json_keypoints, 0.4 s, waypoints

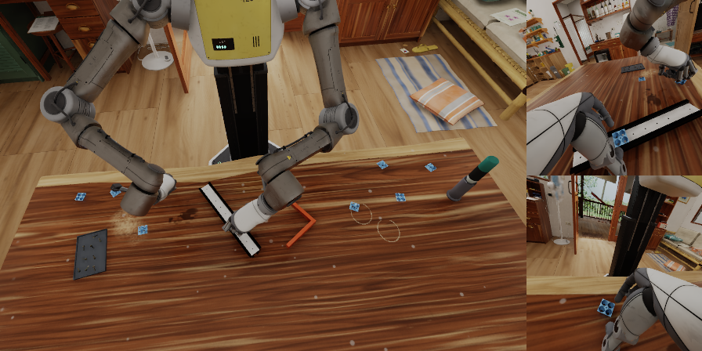R 436 -330 32, -19 -30 -93, -84 54 -1, 23, tips 15 23 122, 17 79 124, 7 47 80, -11 43 72. L 601 -52 73, -28 -19 -94, -53 85 -2, 24, tips 15 -22 123, 17 -79 124, 7 -47 80, -11 -44 71. Base. Camera 975 4 869, -56 4 -83, 10 99 -2
{"right": {"points": [457.9, -293.5, 143.6, 453.7, -341.9, 31.7, 417.3, -318.4, 31.3], "thumb": [15.2, 23.2, 122.3], "index": [16.8, 78.6, 123.8], "middle": [6.7, 46.9, 80.1], "ring": [-10.6, 43.0, 71.6]}, "left": {"points": [634.3, -29.1, 185.7, 589.0, -33.3, 72.4, 612.5, -71.0, 73.1], "thumb": [15.0, -22.3, 122.6], "index": [17.0, -78.6, 123.6], "middle": [7.0, -47.3, 79.8], "ring": [-10.5, -43.5, 71.0]}, "base": [0.0, 0.0, 0.000]}

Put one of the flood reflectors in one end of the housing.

{"right": {"points": [441.1, -293.8, 122.7, 435.9, -341.7, 10.8, 400.7, -318.4, 10.4], "thumb": [15.1, 23.2, 123.2], "index": [16.7, 78.5, 123.9], "middle": [6.7, 46.8, 80.5], "ring": [-10.7, 43.0, 71.7]}, "left": {"points": [634.2, -29.3, 185.7, 588.9, -33.3, 72.5, 612.5, -71.2, 73.2], "thumb": [15.3, -22.1, 122.6], "index": [17.2, -78.7, 123.5], "middle": [7.0, -47.4, 79.4], "ring": [-10.5, -43.2, 70.7]}}
